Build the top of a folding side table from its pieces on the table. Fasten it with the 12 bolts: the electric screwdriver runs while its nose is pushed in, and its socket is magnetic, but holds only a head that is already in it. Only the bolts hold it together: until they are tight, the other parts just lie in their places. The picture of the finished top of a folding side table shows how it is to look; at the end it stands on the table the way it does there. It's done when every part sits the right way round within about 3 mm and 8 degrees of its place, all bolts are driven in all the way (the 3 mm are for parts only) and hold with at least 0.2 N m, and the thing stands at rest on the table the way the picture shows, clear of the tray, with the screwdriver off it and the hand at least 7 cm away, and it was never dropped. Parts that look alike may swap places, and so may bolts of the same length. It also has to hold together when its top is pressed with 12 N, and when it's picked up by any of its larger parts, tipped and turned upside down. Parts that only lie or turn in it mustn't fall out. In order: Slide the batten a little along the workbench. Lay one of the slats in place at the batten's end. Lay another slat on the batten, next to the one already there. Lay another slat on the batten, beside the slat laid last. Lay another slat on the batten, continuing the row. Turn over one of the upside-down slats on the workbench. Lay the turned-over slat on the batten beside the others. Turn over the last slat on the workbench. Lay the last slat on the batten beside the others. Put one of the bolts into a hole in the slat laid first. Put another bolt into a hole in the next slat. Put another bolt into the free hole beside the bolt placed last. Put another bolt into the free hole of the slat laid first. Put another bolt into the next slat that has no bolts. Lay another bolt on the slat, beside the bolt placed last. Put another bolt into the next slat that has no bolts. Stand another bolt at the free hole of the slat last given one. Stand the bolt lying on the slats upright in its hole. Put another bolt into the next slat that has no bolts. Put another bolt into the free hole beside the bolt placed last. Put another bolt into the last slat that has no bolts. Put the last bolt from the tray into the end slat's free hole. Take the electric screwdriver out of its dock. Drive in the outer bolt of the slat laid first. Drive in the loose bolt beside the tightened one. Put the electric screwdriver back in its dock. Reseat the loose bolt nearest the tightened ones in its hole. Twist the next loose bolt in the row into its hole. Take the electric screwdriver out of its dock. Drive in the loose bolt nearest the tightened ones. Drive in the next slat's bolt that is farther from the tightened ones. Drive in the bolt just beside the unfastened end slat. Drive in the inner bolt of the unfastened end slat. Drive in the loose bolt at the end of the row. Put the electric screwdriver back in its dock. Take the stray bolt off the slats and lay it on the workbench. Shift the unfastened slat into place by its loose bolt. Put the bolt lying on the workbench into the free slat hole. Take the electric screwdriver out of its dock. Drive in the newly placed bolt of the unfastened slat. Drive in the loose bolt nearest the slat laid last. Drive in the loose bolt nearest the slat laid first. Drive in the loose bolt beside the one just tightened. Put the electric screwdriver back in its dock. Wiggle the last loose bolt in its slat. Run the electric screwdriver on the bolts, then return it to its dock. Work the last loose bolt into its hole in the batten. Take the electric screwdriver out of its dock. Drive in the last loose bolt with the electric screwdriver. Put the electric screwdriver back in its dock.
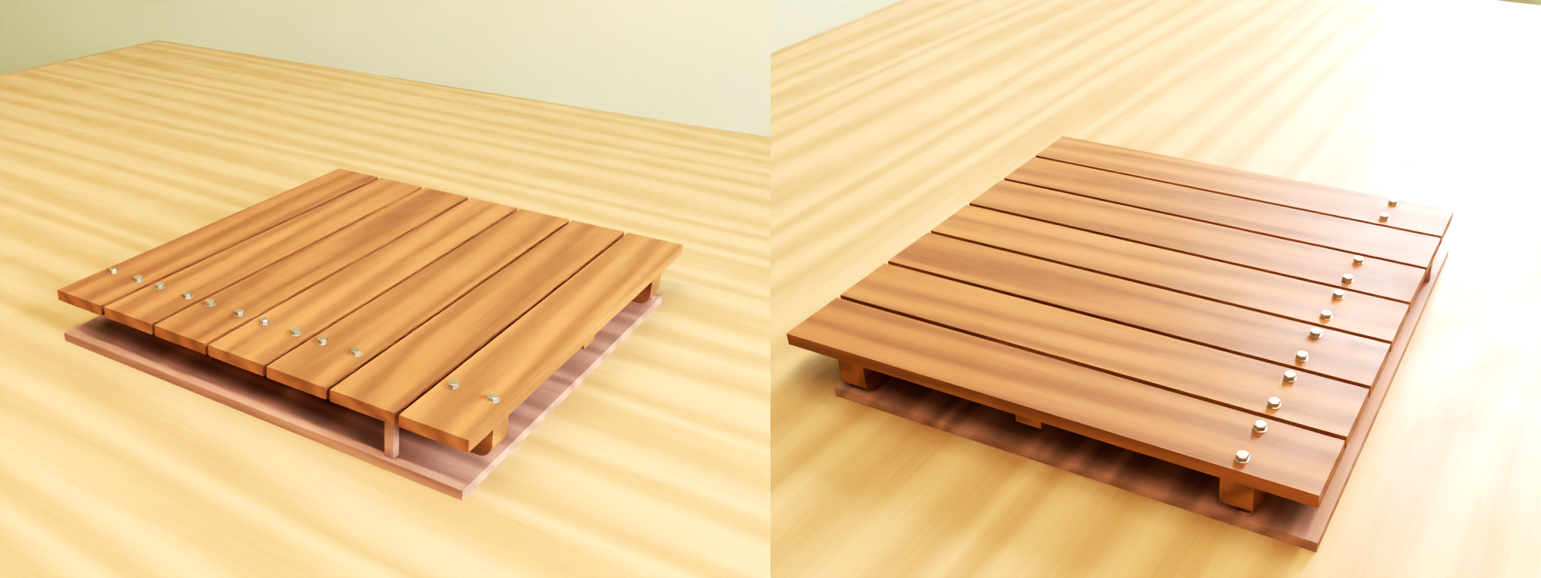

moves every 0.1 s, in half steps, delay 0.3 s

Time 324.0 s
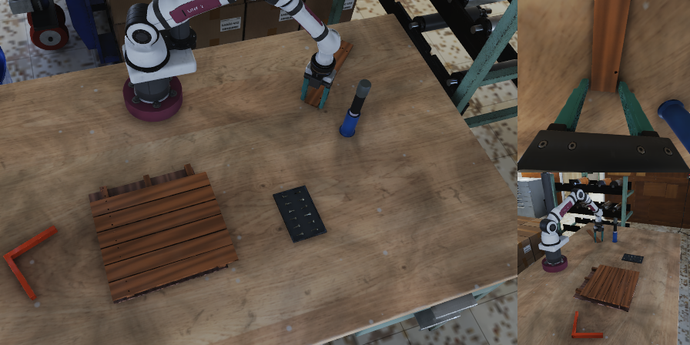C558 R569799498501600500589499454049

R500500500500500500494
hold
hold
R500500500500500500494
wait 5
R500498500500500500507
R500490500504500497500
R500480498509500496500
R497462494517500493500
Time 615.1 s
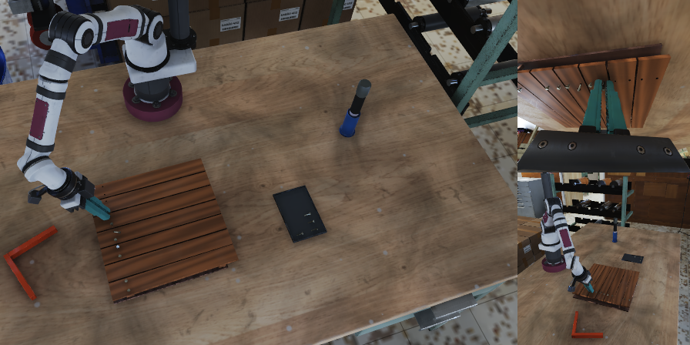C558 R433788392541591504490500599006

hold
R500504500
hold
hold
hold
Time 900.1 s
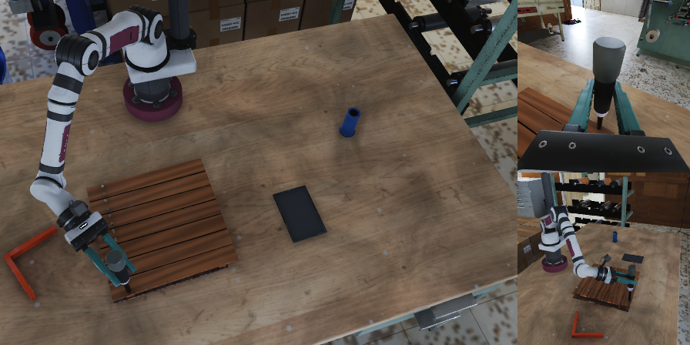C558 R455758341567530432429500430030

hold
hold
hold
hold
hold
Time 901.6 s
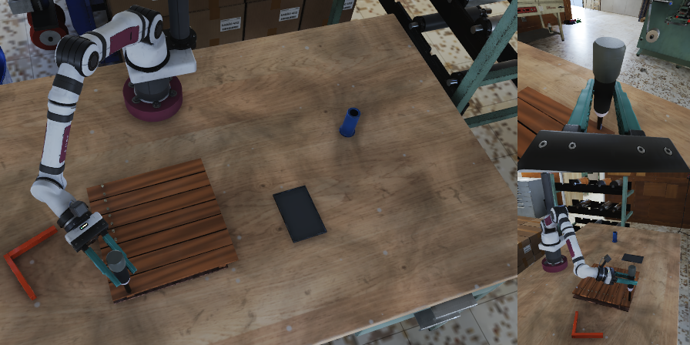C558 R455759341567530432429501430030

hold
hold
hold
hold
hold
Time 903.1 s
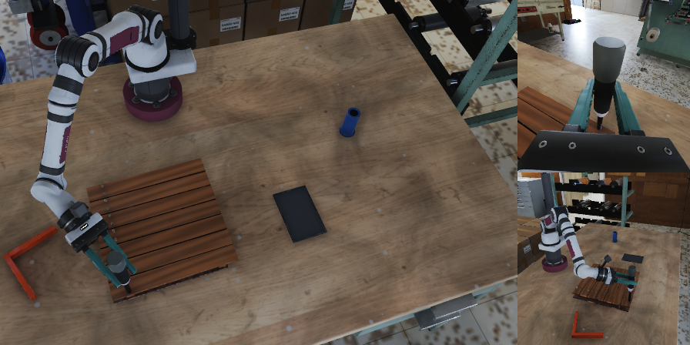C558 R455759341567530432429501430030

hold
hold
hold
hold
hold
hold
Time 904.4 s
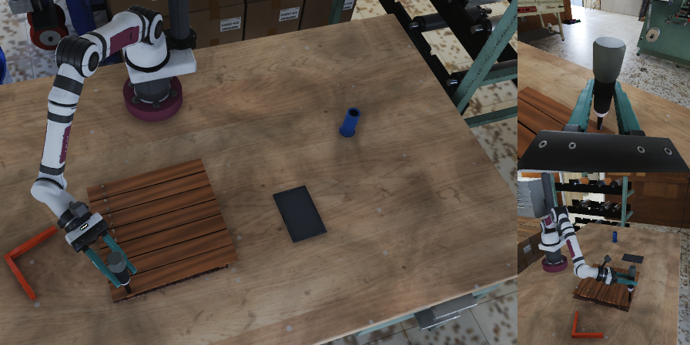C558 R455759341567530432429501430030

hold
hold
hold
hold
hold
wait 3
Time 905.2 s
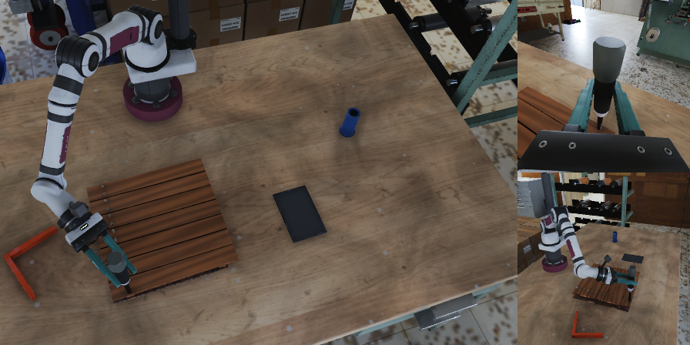C558 R455759341567530432429501430030

hold
hold
hold
hold
hold
hold
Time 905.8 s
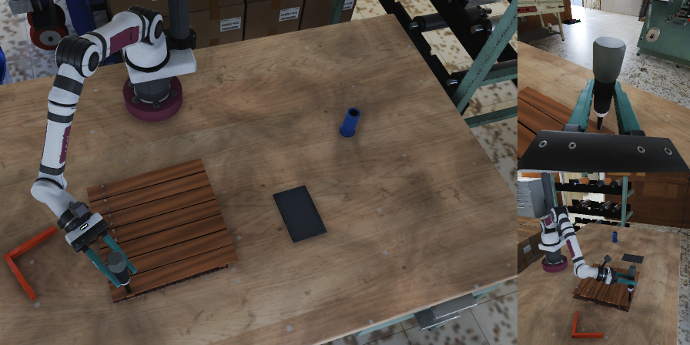C558 R455759341567530432429501430030

hold
hold
hold
hold
hold
hold
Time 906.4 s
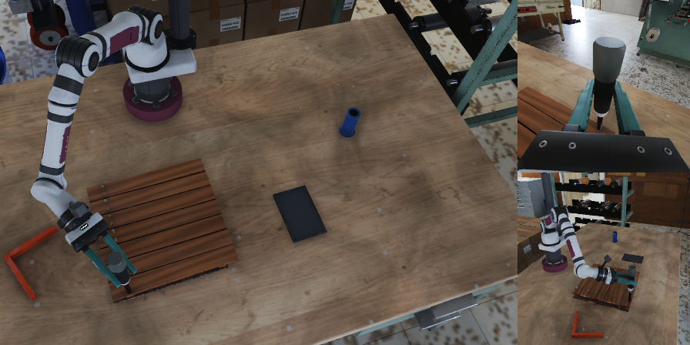C558 R455759341567530432429501430030

hold
hold
hold
hold
hold
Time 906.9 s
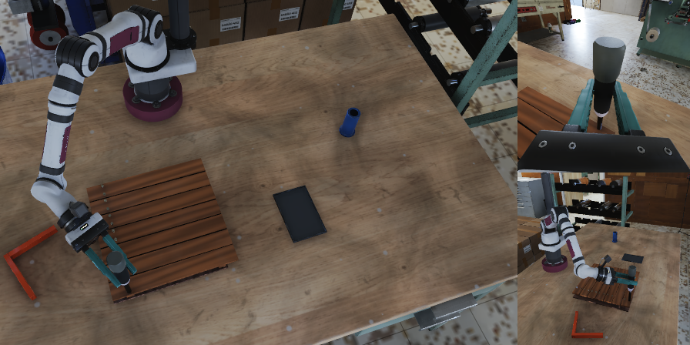C558 R455759341567530432428501430030

hold
hold
hold
hold
hold
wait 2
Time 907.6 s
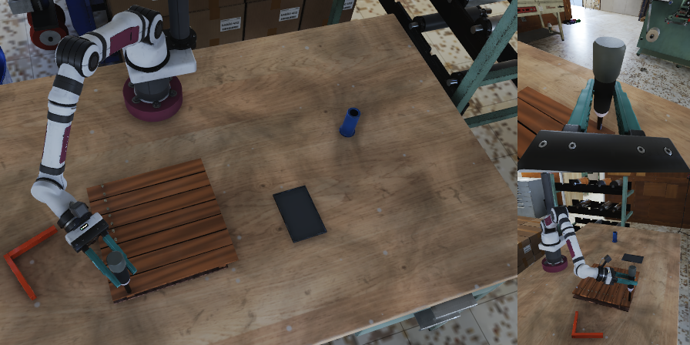C558 R455759341567530432428501430030

hold
hold
hold
hold
hold
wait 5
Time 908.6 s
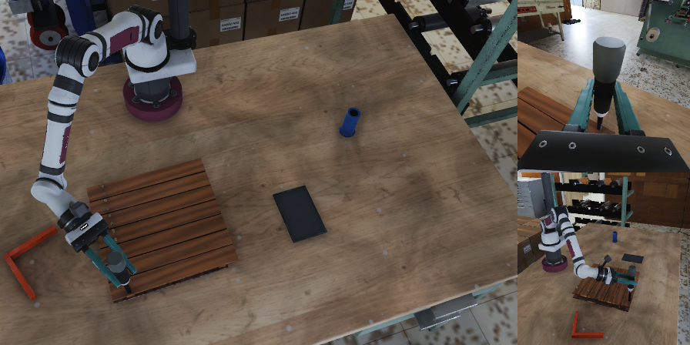C558 R455759341567530432428501430030

hold
hold
hold
hold
hold
hold
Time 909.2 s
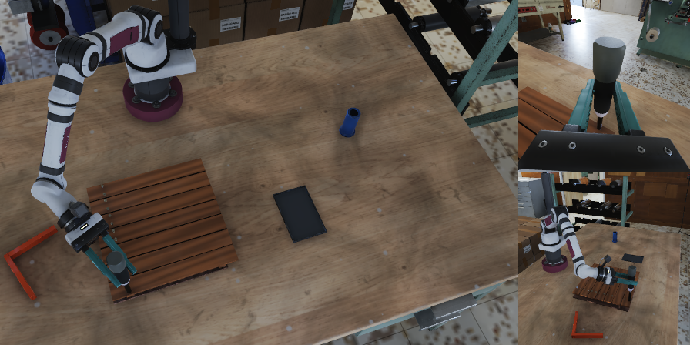C558 R455759341567530432428501430030

hold
hold
hold
hold
hold
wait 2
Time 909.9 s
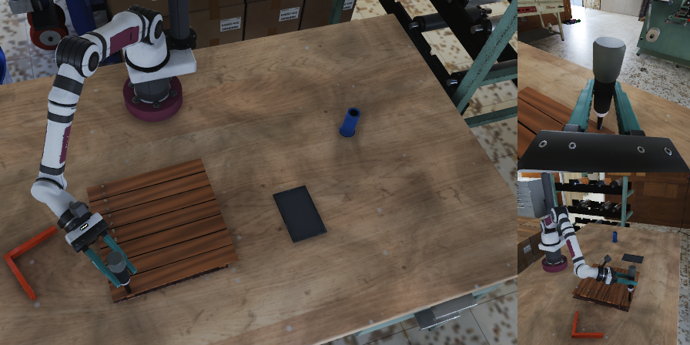C558 R455759341567530432428501430030

hold
hold
hold
hold
hold
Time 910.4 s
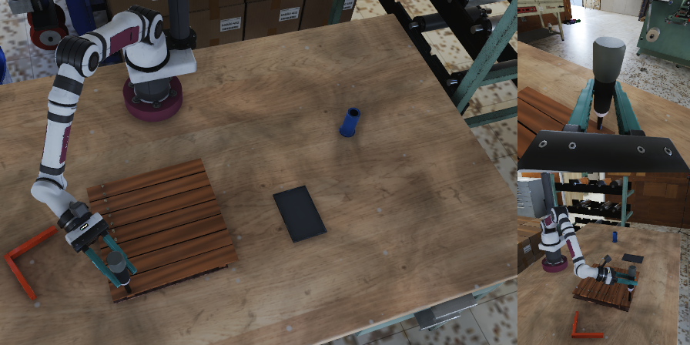C558 R455759341567530432428501430030

hold
hold
hold
hold
hold
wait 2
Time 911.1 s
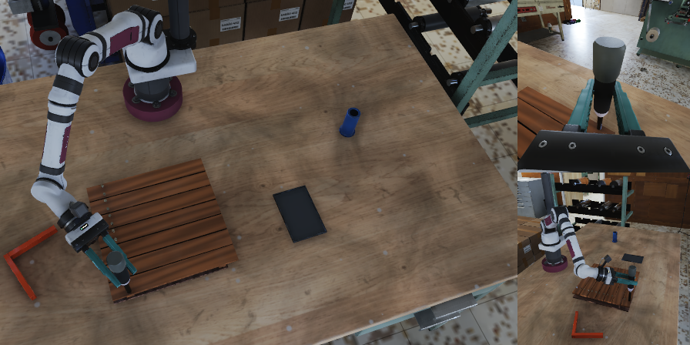C558 R455759341567530432428501430030

hold
hold
hold
hold
hold
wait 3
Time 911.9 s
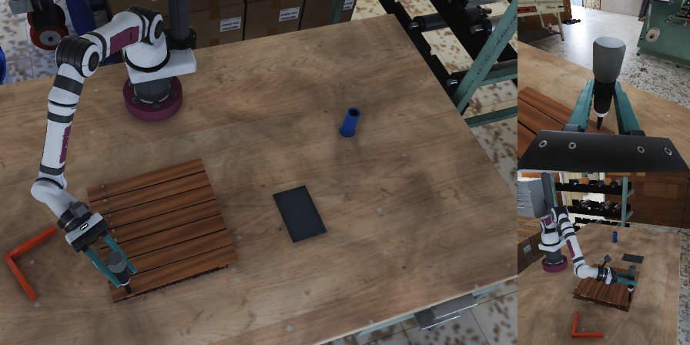C558 R455759341567530432428501430030

hold
hold
hold
hold
hold
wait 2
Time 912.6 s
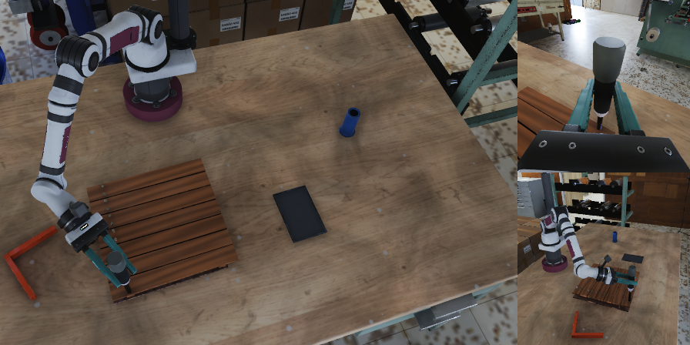C558 R455759341567530432428501430030

hold
hold
hold
hold
hold
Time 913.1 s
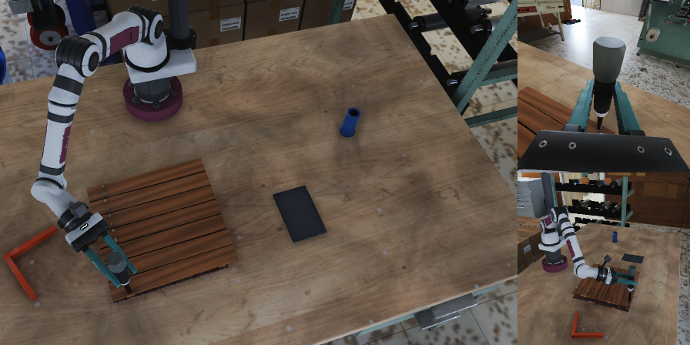C558 R455759341567530432428501430030

hold
hold
hold
hold
hold
hold
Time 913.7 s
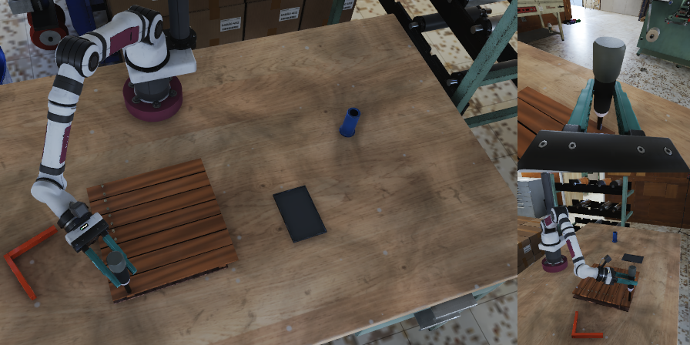C558 R455759341567530432428501430030

hold
hold
hold
hold
hold
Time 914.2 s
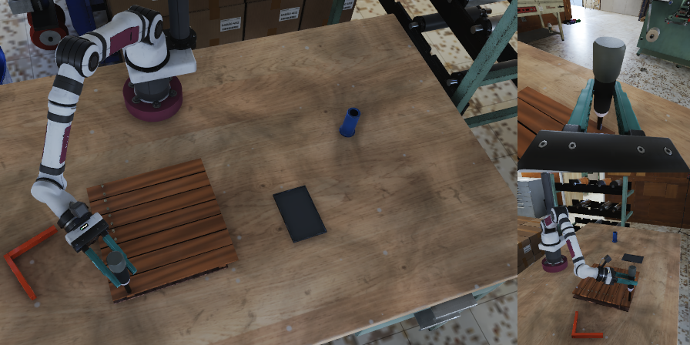C558 R455759341567530432428501430030

hold
hold
hold
hold
hold
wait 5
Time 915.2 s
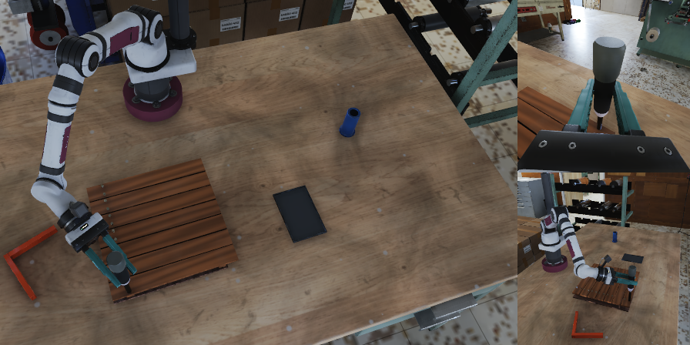C558 R455759341567530432428501430030

hold
hold
hold
R500506498
hold
R500502500
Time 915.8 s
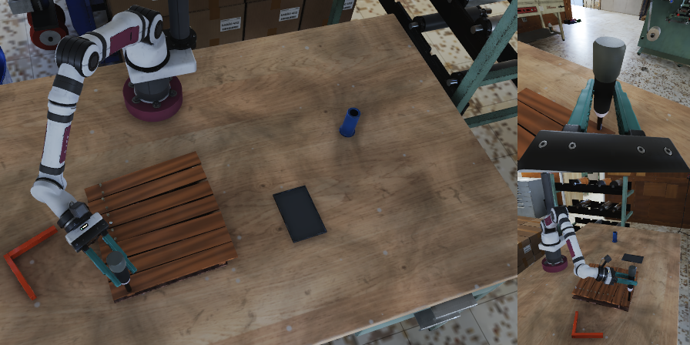C558 R455759341567531432429502430030

R500498500
R502494500498496500500
R502492500498492500500
R500482500498494500500
R500474500
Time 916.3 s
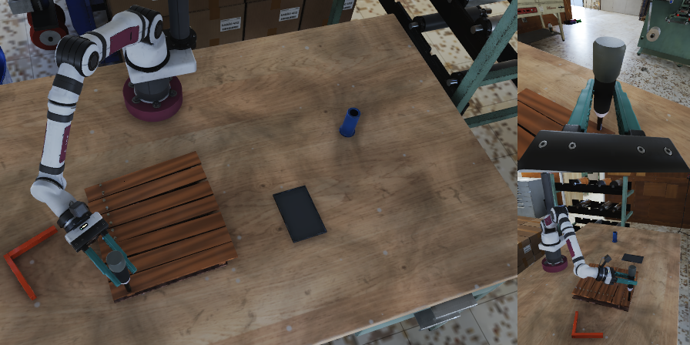C558 R455759341567531433429502430030

R497482507
R493492516500502500500
R490498524500506500500
R490500526498506500500
R495504517
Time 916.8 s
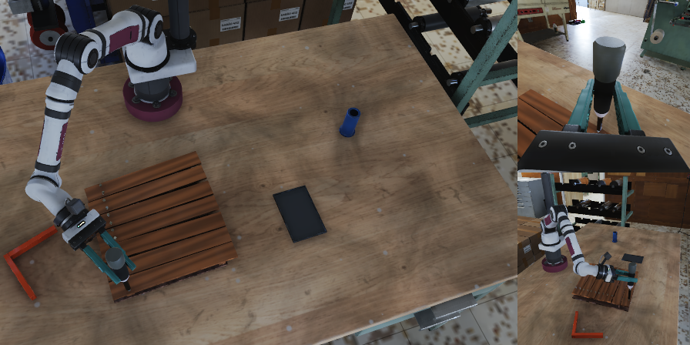C558 R455755342569530434431501428030

R497506507
R498508500
R500506500
R500506500
R500508500
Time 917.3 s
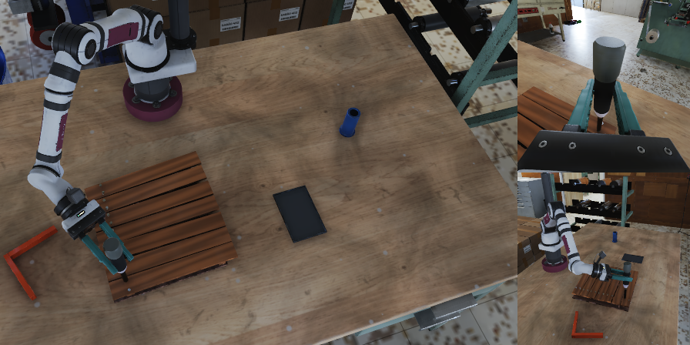C558 R453756346567530432429500430030

R500510500
R500510500500500502500
R500510502
R502510502
hold
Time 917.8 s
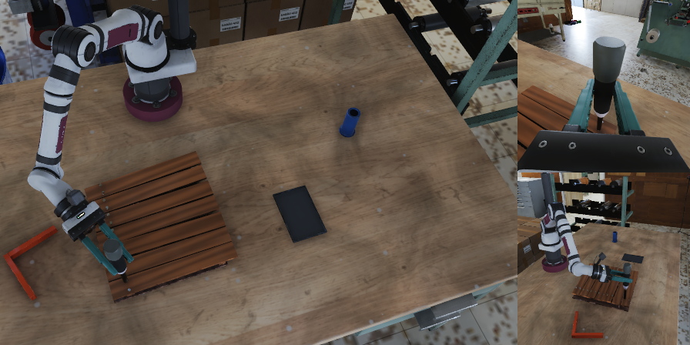C558 R453757346567530432429500430030

R504510499
hold
hold
hold
R500510500
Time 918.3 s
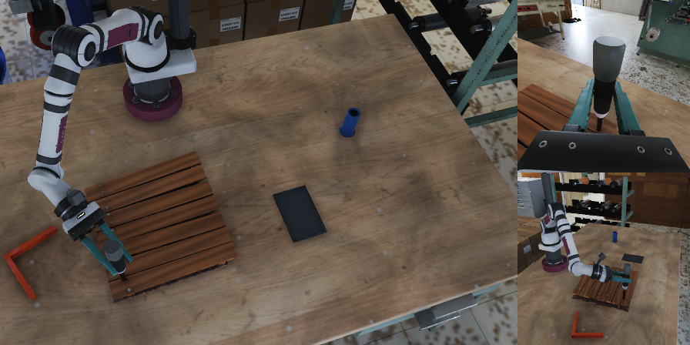C558 R453758346567531432429500430029

hold
hold
hold
hold
R498510502
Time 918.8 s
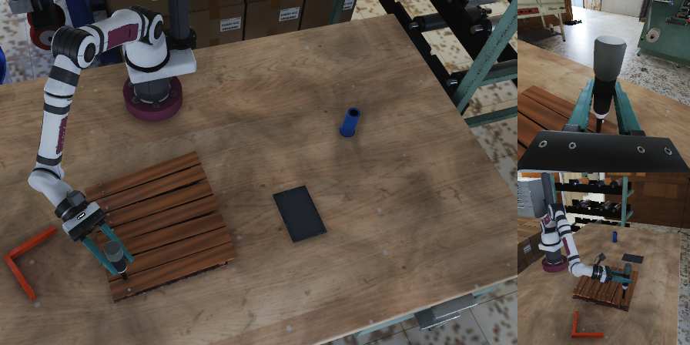C558 R453758346567530432429501430030

hold
hold
hold
R498512500
hold
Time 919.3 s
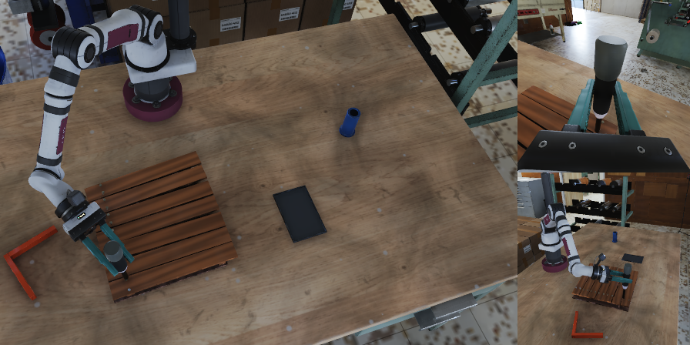C558 R453758346567529432429501430030

hold
hold
hold
hold
hold
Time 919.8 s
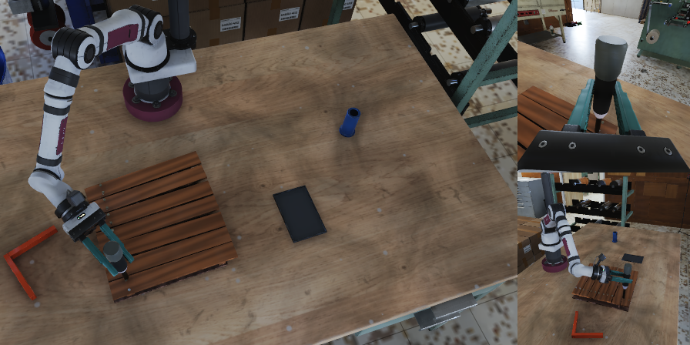C558 R453758346567529432429501430030

hold
hold
R498514502
hold
hold
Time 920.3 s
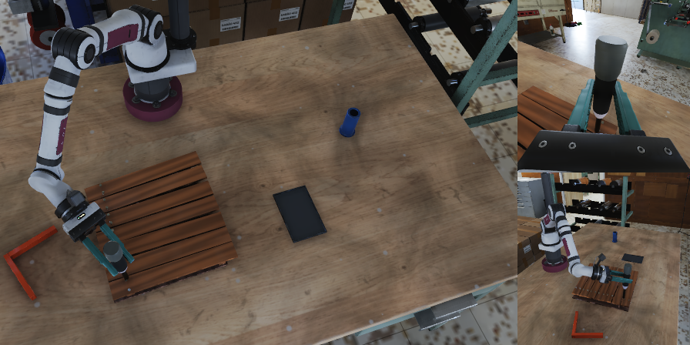C558 R453758346568529432429501430030

R498514502
hold
hold
R500512502
hold
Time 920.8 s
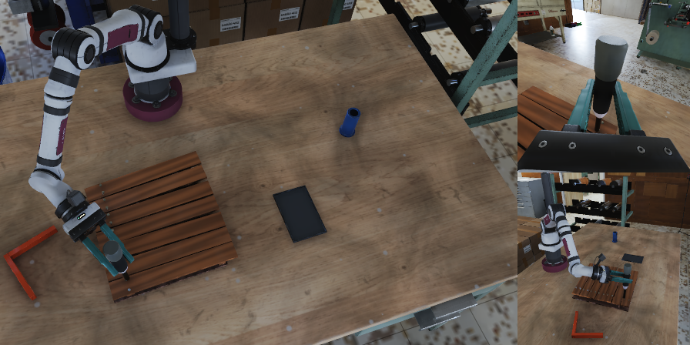C558 R453758346567529432429500430030

hold
hold
hold
hold
hold
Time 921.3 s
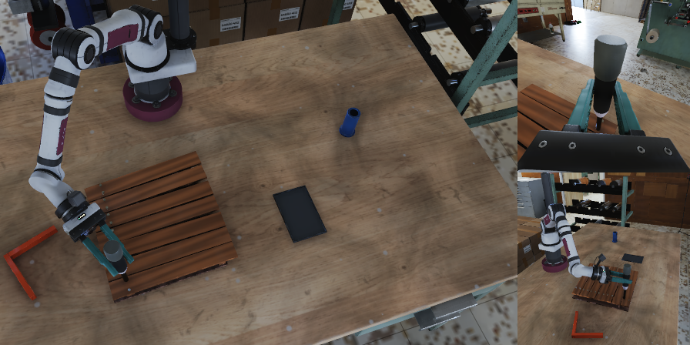C558 R453759346567529432429500430030

hold
hold
R500508502
hold
hold
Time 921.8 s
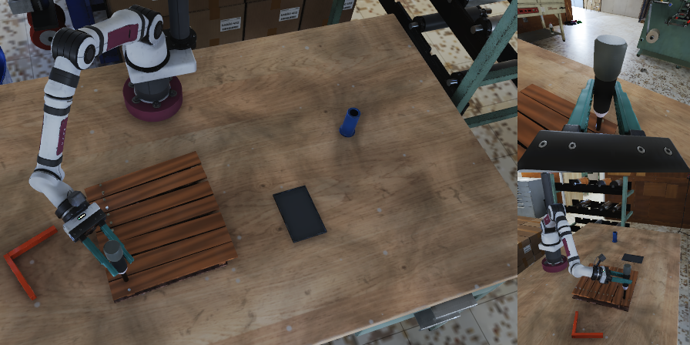C558 R453759346567529432429500430030

hold
R500508500
hold
hold
hold
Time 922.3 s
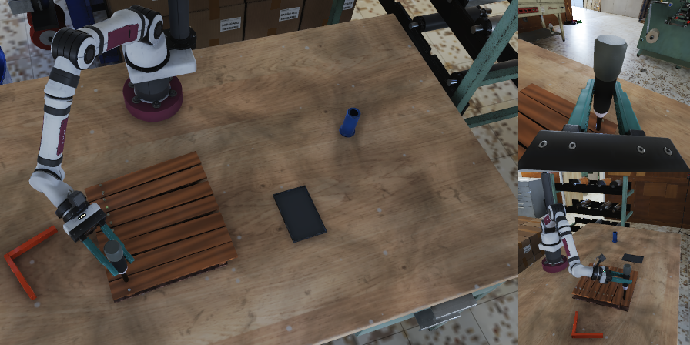C558 R453759347567529432429500430030

hold
hold
hold
hold
hold
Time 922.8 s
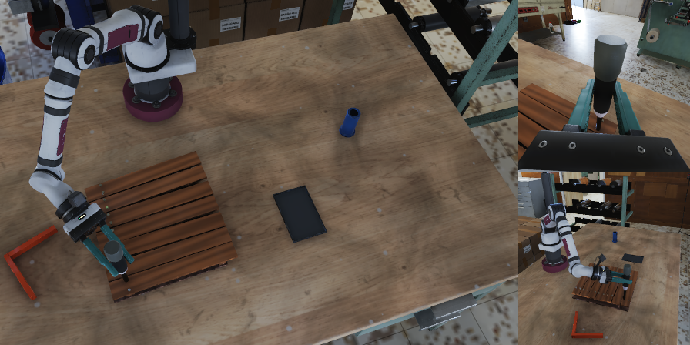C558 R453759346567530432429500430030

hold
hold
hold
hold
hold
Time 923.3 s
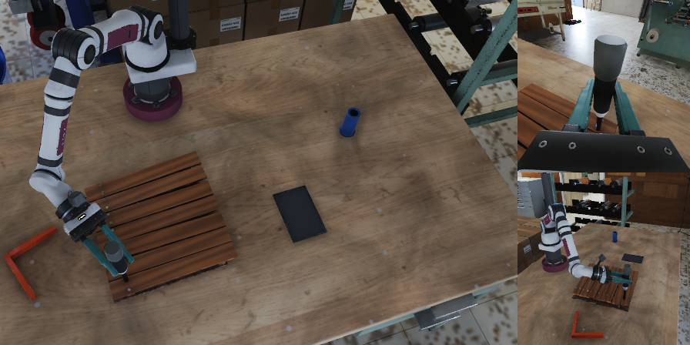C558 R453759346567530432429500430030

hold
hold
hold
hold
hold
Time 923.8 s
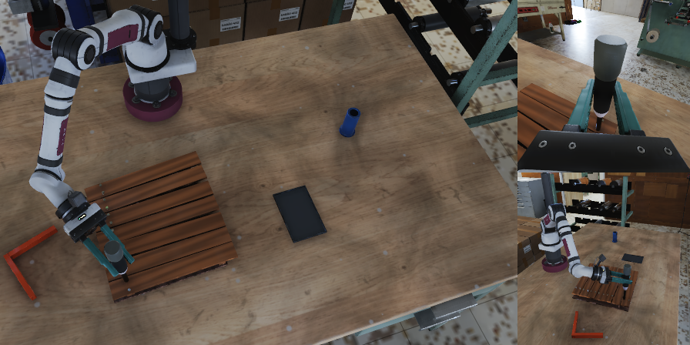C558 R453759346567530432429500430030

hold
hold
hold
hold
hold
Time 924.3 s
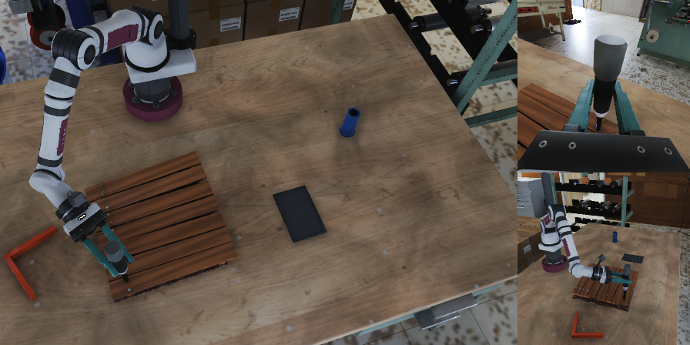C558 R453759346567530432429500430030

hold
hold
hold
hold
hold
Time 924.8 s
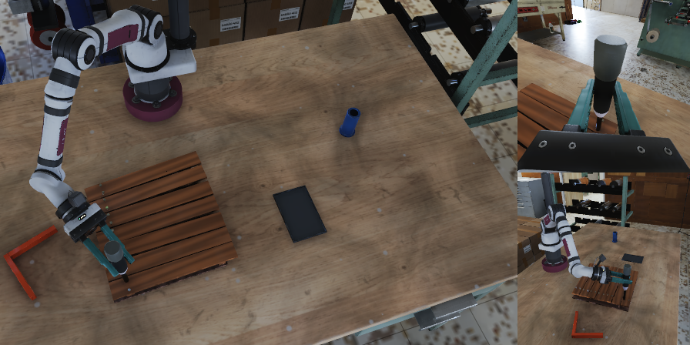C558 R453759346567530432429500430030

hold
hold
hold
hold
hold
